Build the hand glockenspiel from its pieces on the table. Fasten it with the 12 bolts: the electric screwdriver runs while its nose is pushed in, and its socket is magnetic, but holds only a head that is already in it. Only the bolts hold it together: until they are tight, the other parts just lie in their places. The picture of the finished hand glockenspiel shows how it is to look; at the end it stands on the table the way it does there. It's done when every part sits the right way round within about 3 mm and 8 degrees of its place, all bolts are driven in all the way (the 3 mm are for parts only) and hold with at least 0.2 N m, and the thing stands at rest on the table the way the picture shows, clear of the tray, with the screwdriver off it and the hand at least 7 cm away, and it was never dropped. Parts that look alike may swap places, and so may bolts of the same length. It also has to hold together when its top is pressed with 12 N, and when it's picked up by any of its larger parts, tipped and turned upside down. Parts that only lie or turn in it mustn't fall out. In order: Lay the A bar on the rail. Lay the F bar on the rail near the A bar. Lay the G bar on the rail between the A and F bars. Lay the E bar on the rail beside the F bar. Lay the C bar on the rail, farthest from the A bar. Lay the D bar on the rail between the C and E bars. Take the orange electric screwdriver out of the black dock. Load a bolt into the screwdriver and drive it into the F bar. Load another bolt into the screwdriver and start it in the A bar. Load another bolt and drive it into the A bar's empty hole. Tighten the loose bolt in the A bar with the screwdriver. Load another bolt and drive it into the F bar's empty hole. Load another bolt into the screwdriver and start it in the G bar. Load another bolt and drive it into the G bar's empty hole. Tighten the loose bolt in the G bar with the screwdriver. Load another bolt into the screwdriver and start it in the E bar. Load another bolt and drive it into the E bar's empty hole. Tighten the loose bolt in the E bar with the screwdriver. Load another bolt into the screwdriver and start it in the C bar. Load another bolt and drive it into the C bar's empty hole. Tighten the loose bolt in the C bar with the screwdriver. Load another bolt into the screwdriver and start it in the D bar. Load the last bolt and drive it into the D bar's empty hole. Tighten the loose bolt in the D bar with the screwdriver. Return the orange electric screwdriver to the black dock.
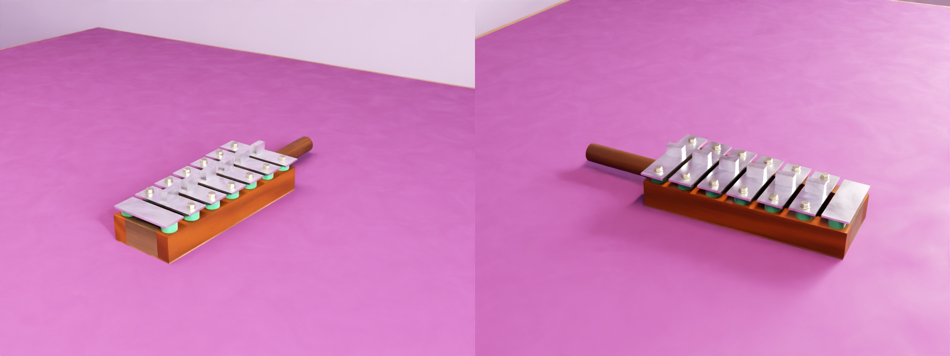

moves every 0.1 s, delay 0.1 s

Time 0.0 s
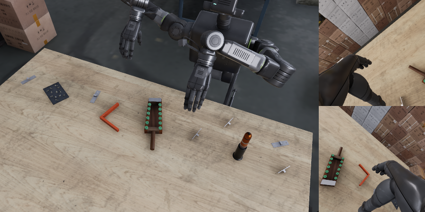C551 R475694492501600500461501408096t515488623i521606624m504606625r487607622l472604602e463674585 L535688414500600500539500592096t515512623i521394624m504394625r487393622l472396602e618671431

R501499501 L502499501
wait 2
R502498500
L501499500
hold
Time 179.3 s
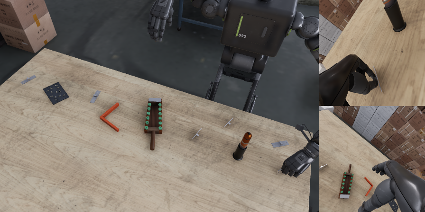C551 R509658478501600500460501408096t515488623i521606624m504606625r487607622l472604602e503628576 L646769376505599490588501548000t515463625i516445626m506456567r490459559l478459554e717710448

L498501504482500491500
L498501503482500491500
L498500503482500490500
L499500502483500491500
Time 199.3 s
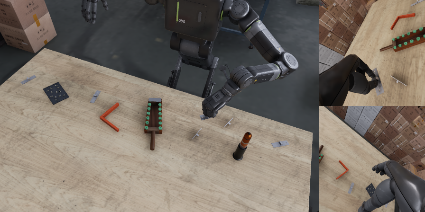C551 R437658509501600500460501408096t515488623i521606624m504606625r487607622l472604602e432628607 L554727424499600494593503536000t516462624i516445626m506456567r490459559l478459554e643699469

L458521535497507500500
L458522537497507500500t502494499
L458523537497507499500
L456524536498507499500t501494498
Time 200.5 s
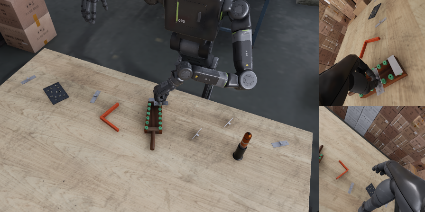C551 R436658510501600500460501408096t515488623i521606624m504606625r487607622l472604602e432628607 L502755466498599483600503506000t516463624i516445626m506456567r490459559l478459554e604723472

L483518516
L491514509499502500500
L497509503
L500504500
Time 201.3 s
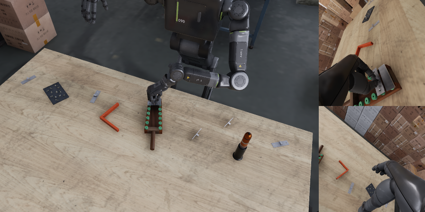C551 R436658509501600500460501408096t515488623i521606624m504606625r487607622l472604602e432628607 L497761470497598482600503503000t516463624i516446626m506456567r490459559l478459554e600726475

hold
hold
hold
Lt500494498
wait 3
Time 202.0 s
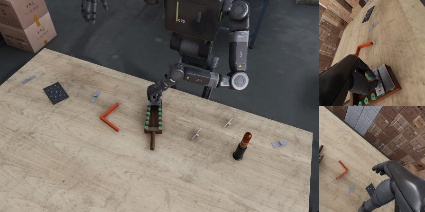C551 R436658509501600500460501408096t515488623i521606624m504606625r487607622l472604602e432628607 L497761470497598482600503503000t516463624i516446626m506456567r490459559l478459554e600726475

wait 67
L501500499
L502500498499501499500
L502501498
hold
hold
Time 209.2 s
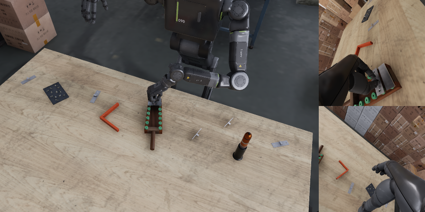C551 R436658509501600500460501408096t515488623i521606624m504606625r487607622l472604602e432628607 L498762470498598481600502502000t516463624i516446626m506456567r490459559l478459554e600726474

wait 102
Lt500497499i500503499
Lt500501500i500499500
hold
Lt500502500i500498500
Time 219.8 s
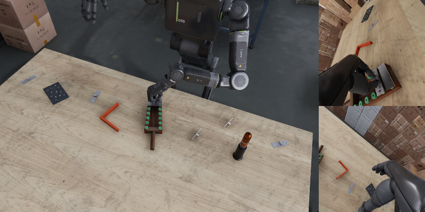C551 R436658509501600500460501408096t515488623i521606624m504606625r487607622l472604602e432628607 L498762470498598481600502502000t515464625i516444626m506456567r490459559l478459554e600726474

Lt500502500i500498500
Lt500503500i499497500
Lt500505500i499494500m500500503r500501503l500501502
Lt500503500m500500505r500501505l500501504
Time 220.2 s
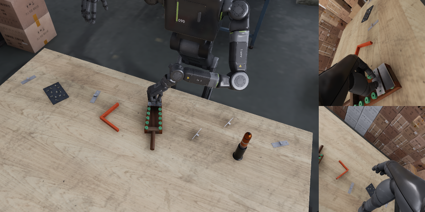C551 R436658509501600500460501408096t515488623i521606624m504606625r487607622l472604602e432628607 L498762470498598481600502502004t515468625i516441626m506456567r490459560l479459554e600726474

Lt500501500m500500505r500501505l500501504
L501500499m500501503r500500504l500501504
Lm500500502
Lm500500502
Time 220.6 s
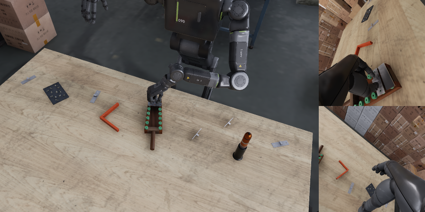C551 R436658509501600500460501408096t515488623i521606624m504606625r487607622l472604602e432628607 L498762470498598481600502502006t515469625i515438626m506457572r490460565l478461559e600726474

L501497500
L501494500
L503490497501499500500
L507487494502497501500t500499500i500501500
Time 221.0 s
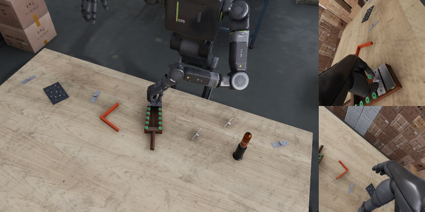C551 R436658510501600500460501408096t515488623i521606624m504606625r487607622l472604602e432628607 L498760469498598481600502503006t515469625i515438626m506457574r490460566l478461559e600725474

L514486489504495502500t500502500i500498500
L521487483507492503500
L529490475509489504500
L534494470510487505500e536492499
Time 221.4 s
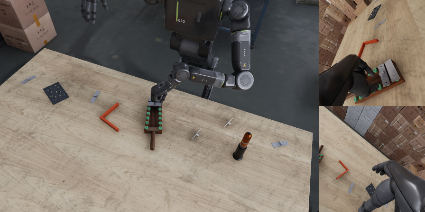C551 R436658509501600500460501408096t515488623i521606624m504606625r487607622l472604602e432628607 L505755463496599489599506513009t515470625i515436626m506457574r490460566l478461559e608724473

L537498468511486505500
L538499467512486505500
L539500467512486505500
L539499467511486505500
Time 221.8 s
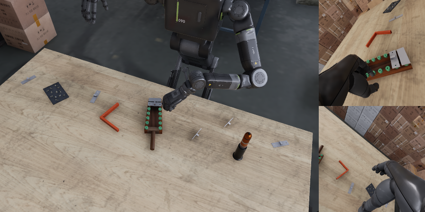C551 R437658509501600500460501408096t515488623i521606624m504606625r487607622l472604602e432628607 L520754451489599504594509534009t515471625i515436626m506457574r490460566l478461559e624720474

L539499468511486505500
L539499468511485506500
L538500468512485506500
L538500466512486505500
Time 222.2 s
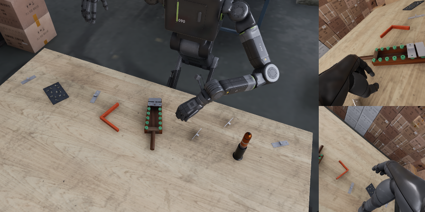C551 R437658509501600500460501408096t515488623i521606624m504606625r487607622l472604602e432628607 L536754438479596517584509554009t515471625i515436626m506457574r490460566l478461559e636716477

L536505468511486505500
L534512471511486505500
L531520476511486505500
L527525481510487505500
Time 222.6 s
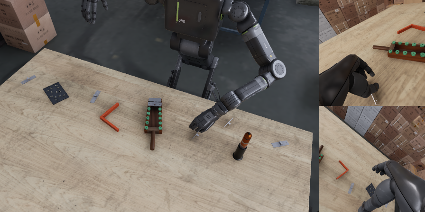C551 R437658509501600500460501408096t515488623i521606624m504606625r487607622l472604602e432628607 L550760426467590528570503572009t515471625i515436626m506457574r490460566l478461559e642714480

L522526486508490504500
L515523489506492503500
L508516493
L503510497501498500500
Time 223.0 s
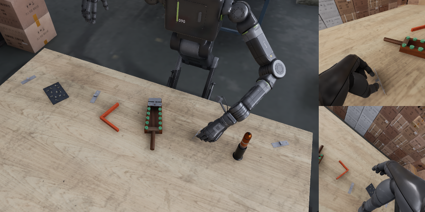C551 R437658509501600500460501408096t515488623i521606624m504606625r487607622l472604602e432628607 L555767422461587531563500578009t515471625i515436626m506457574r490460566l478461559e642716482

L501505499
hold
L500500500500500500500
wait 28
L499500500
L498502501
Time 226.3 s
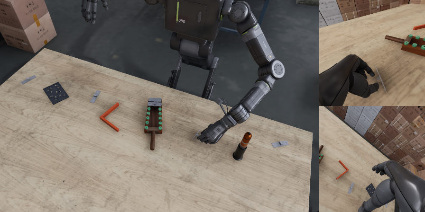C551 R437658509501600500460501408096t515488623i521606624m504606625r487607622l472604602e432628607 L555769422461587531562500578009t515471625i515436626m506457574r490460566l478461559e642717482

L497504502
L496505503
L496505503
L496504503
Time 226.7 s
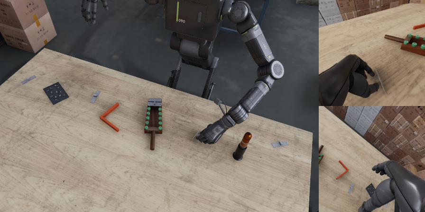C551 R437658509501600500460501408096t515488623i521606624m504606625r487607622l472604602e432628607 L554771423461587531562500578009t515471625i515436626m506457574r490460566l478461559e641718483

L497503502
L498502501
hold
hold
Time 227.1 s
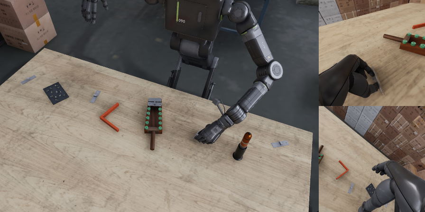C551 R437658509501600500460501408096t515488623i521606624m504606625r487607622l472604602e432628607 L553772423461587531562500578009t515471625i515436626m506457574r490460566l478461559e640719483

L501500500t500496500i500506500
Lt500494500i501507500
Lt500494500i501508500
Lt500495500i501508500
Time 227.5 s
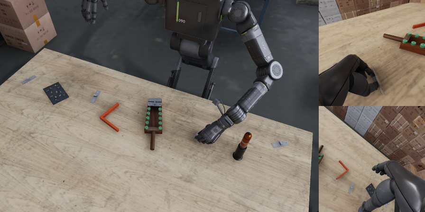C551 R437658509501600500460501408096t515488623i521606624m504606625r487607622l472604602e432628607 L553772424461587531562500578001t515466625i516442626m506457574r490460566l478461559e640719483

Lt500495500i501507499
Lt500498500i500504499
Lt500495498i501507498m500500499l501500499
Lt500493497i501508497m500500497r500500497l501500497
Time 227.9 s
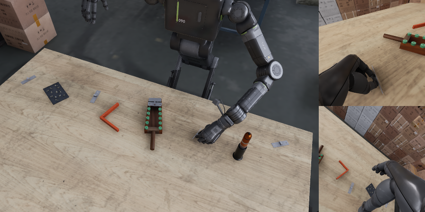C551 R437658509501600500460501408096t515488623i521606624m504606625r487607622l472604602e432628607 L553772424461587531562500578000t515464625i516445626m506457574r490460566l479461559e640719483

L500499500500500499500t500492497i501509497
L500499500499500498500m500500497r500500497
L499497500497500496500t501492498i501508498m500500497r500500497l500500498
L498496501494500493500m500500497
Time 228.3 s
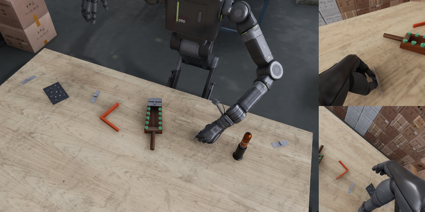C551 R437658509501600500460501408096t515488623i521606624m504606625r487607622l472604602e432628607 L553772424463588529562500578000t515464624i516446626m506457570r490460562l479461556e641718483

L498495502492500490500m500500497r500499498l500499498
L497495502490500487500r500499498
L497495502489500485500m500499498l500499499
L497495502488500485500l500499499
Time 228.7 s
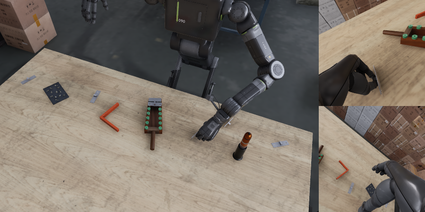C551 R437658509501600500460501408096t515488623i521606624m504606625r487607622l472604602e432628607 L553770424479596517562500579000t515464625i516446626m506456567r490459560l479460554e641717481

L497496502487500485500
L497497502487500484500
L497498502488500484500
L497499502488500484500
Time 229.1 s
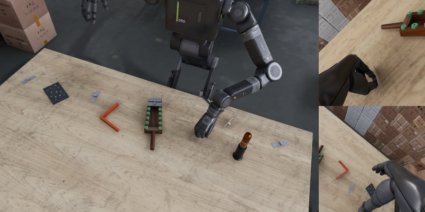C551 R437658509501600500460501408096t515488623i521606624m504606625r487607622l472604602e432628607 L553769424501600499562500579000t515464625i516446626m506456566r490459559l479459553e637719480

L497500502488500484500t502492498
L497499502487500484500
L498500502487500485500
L498501502488500485500
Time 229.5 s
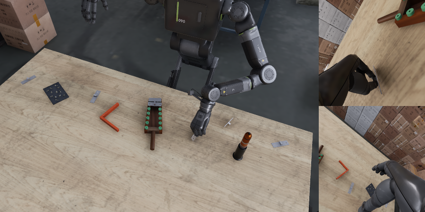C551 R437658509501600500460501408096t515488623i521606624m504606625r487607622l472604602e432628607 L552769424522596482562501579000t515464625i516446626m506456566r490459559l479459553e631722480

L498502502488500484500e483506496
L497502502488500484500
L497502502489500486500
L498502501492500490500
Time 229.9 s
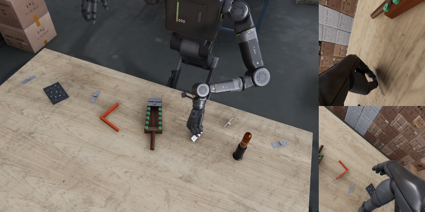C551 R437658509501600500460501408096t515488623i521606624m504606625r487607622l472604602e432628607 L552769424541585467562501579000t515464625i516446626m506456566r490459559l479459553e624725479

L499503501
L500504501501500501500
L500504501505500506500
L501503500509500511500
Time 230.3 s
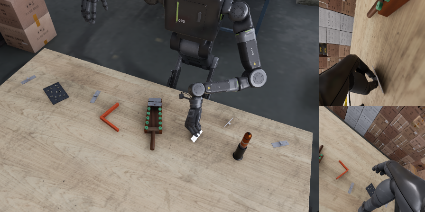C551 R436658510501600500460501408096t515488623i521606624m504606625r487607622l472604602e432628607 L551771425542584466562501579000t516464625i516446626m506456566r490459559l479459553e623726479

L502503500512500514500
L502502499512500515500
L503502498512500516500
L503501497513500516500
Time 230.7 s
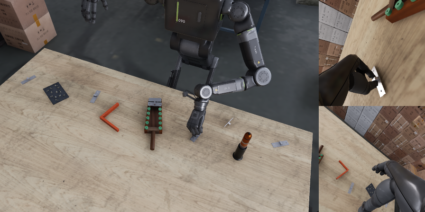C551 R437658510501600500460501408096t515488623i521606624m504606625r487607622l472604602e432628607 L551772426524595480562501579000t516463625i516446626m506456566r490459559l479459553e629724480

L504500497513500515500
L504500497511500514500t500493498
L503500497509500512500
L502500498507500509500e509493499
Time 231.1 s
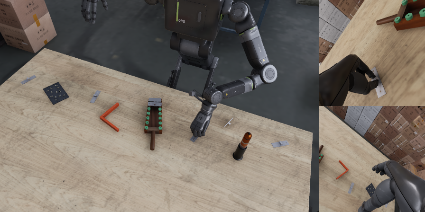C551 R437658510501600500460501408096t515488623i521606624m504606625r487607622l472604602e432628607 L551772425505600496562500579000t516463625i516446626m506456566r490459559l479459553e635721481

L502500498504500506500
L501499499
L500498500
L500496500
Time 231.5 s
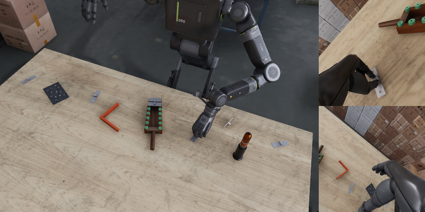C551 R437658510501600500460501408096t515488623i521606624m504606625r487607622l472604602e432628607 L551772425500600499562501579000t516463625i516446626m506456566r490459559l479459553e637719481

L500494500
L500493499
L500494499
hold
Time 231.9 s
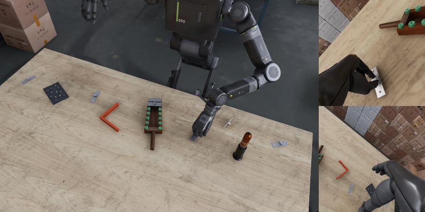C551 R437658509501600500460501408096t515488623i521606624m504606625r487607622l472604602e432628607 L551769425500600499562501579000t515463625i516446626m506456566r490459559l479459553e637719480

hold
hold
hold
hold
hold
hold
hold
hold
hold
hold
L501500500
hold
hold
hold
hold
hold
hold
hold
hold
hold
hold
L500499500
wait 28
L500498500
L498495501500502500500
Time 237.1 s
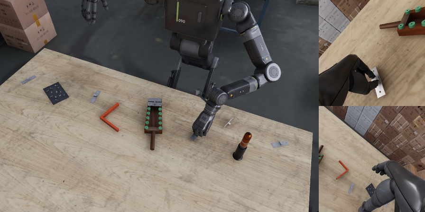C551 R437658509501600500460501408096t515488623i521606624m504606625r487607622l472604602e432628607 L551769425500600499562501579000t515463625i516446626m506456566r490459559l479459553e637719480

L495489502500504500500
L491481504499507499500
L486474507498511499500
L480472511498514499500
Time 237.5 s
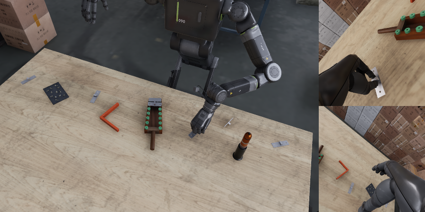C551 R437658509501600500460501408096t515488623i521606624m504606625r487607622l472604602e432628607 L548762427501600497569501572000t515463625i516446626m506456566r490459559l479459553e636716478

L474474515498516499500
L466479519497518499500
L461487522497519499500
L455494524497519499500
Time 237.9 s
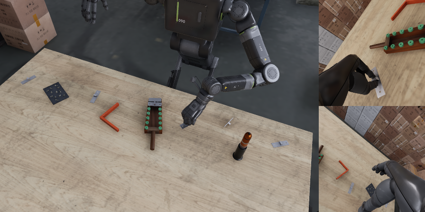C551 R437658509501600500460501408096t515488623i521606624m504606625r487607622l472604602e432628607 L535754434501600493584503553000t515463625i516446626m506456566r490459559l479459553e629716473

L452499525497518499500
L452501526497518499500
L453500526497518499500
L454501525496519499500
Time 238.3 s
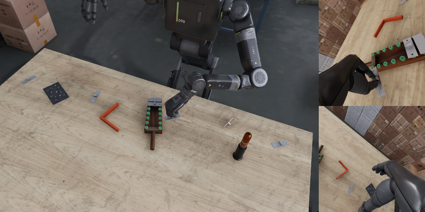C551 R436658509501600500460501408096t515488623i521606624m504606625r487607622l472604602e432628607 L515754444501599489595503530000t515463625i516446626m506456566r490459559l479459553e614719469

L456504523496518499500
L462509519497516499500
L471512515498513500500
L482514511499509500500
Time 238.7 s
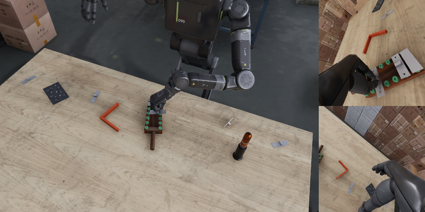C551 R436658509501600500460501408096t515488623i521606624m504606625r487607622l472604602e432628607 L499757453500599484600501507000t515463625i516446626m506456566r490459559l479459553e600720468

L490512507499506500500
L496508504
L499504502
hold
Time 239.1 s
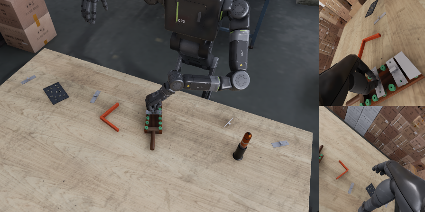C551 R437658509501600500460501408096t515488623i521606624m504606625r487607622l472604602e432628607 L496761455499599483600501502000t515463625i516446626m506456566r490459559l479459553e598721469

hold
hold
hold
hold
hold
hold
hold
hold
hold
hold
hold
hold
hold
hold
hold
hold
hold
hold
hold
hold
hold
hold
hold
hold
hold
hold
hold
hold
hold
Li501507498
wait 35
Lt500492498
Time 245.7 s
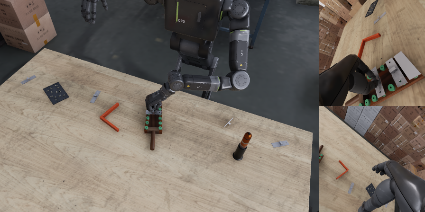C551 R436658509501600500460501408096t515488623i521606624m504606625r487607622l472604602e432628607 L496761455499599483600501502000t515463625i516446626m506456566r490459559l479459553e598721469

hold
hold
hold
hold
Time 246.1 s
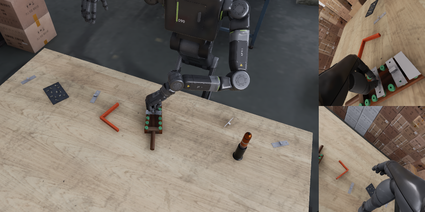C551 R436658509501600500460501408096t515488623i521606624m504606625r487607622l472604602e432628607 L496761455499599483600501502000t515463625i516446626m506456566r490459559l479459553e598721469

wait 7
L502500500
L503500499500499498500
L503501499
hold
L501500500500500499500t501492498
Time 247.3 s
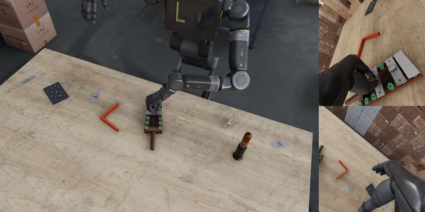C551 R436658509501600500460501408096t515488623i521606624m504606625r487607622l472604602e432628607 L497762454501599483600499503000t515463625i516446626m506456566r490459559l479459553e598721469

hold
hold
Lt501492497
hold
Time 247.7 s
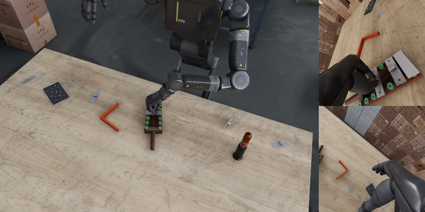C551 R436658509501600500460501408096t515488623i521606624m504606625r487607622l472604602e432628607 L497762455502599483600499503000t515463625i516446626m506456566r490459559l479459553e597720469

hold
hold
hold
hold
hold
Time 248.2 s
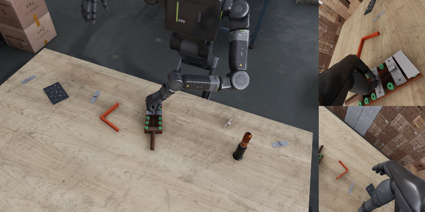C551 R436658509501600500460501408096t515488623i521606624m504606625r487607622l472604602e432628607 L497762454502599483600499503000t515463624i516446626m506456566r490459559l479459553e597720469

hold
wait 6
Lt502492498
hold
hold
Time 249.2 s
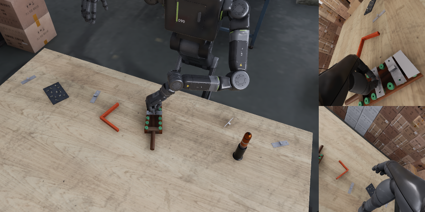C551 R436658509501600500460501408096t515488623i521606624m504606625r487607622l472604602e432628607 L497762454502599483600499503000t516463625i516446626m506456566r490459559l479459553e597720469

Lt501492498
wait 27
Lt500492498
hold
hold
